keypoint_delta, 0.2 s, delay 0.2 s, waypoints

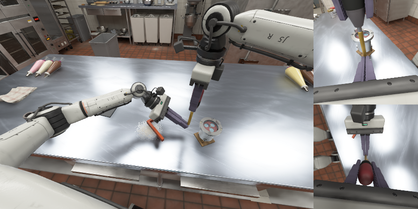R 140 312 314, 1 100 0, 47 0 88, 36. L 128 449 319, 79 55 -26, -31 0 -95, 2. Base. Head 18 45. Camera 515, 0 71 71, 100 0 0

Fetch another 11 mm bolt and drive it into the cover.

R504500501512500503482502494 L500499500502499504499499495 B500500501
